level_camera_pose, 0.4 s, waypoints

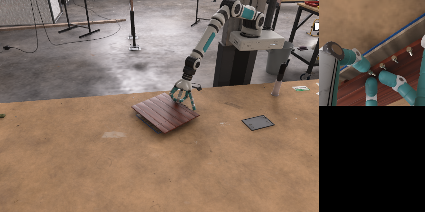R 110 832 1271, -31 91 -26, -72 -40 -57, 19, tips 0 -18 132, 105 -34 136, 11 15 132, -11 14 131, -104 -34 137. Base. Camera 864, 0 56 83, 100 0 0
R528708568469591474428460443019t500500500i500500500m500500500r500500500l500500500 B500500500

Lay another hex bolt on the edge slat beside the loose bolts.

R526702568469591474428459444019t500500501i507497493m499500501r500501501l490497491
